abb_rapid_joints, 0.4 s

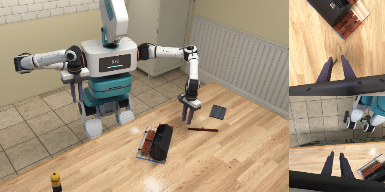R joints 127 61 -95 110 -63 109 -129, 368 -291 297, 0 0 -100, -4 100 0, 21. L joints 105 50 -113 87 -80 79 -42, 515 320 84, 0 -1 -100, -97 -25 0, 31. Torso joints 285. Base. Camera 1522 -521 1094, -74 39 -55, 44 90 6
T_ROB_R: MoveAbsJ [126.9,61.3,-94.6,110.4,-63.0,109.1,-129.2], vmax, fine, tool0;
T_ROB_R: g_MoveTo 20.8;
T_ROB_L: MoveAbsJ [104.7,50.2,-113.2,86.6,-79.5,78.7,-42.3], vmax, fine, tool0;
T_ROB_L: g_MoveTo 30.8;
Set_torso [285.5];
Set_base [0.0,0.0,0.0];

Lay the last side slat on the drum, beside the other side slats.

T_ROB_L: MoveAbsJ [102.4,51.9,-111.7,77.3,-79.6,80.1,-69.0], vmax, fine, tool0;
Set_base [0.0,0.1,0.0];
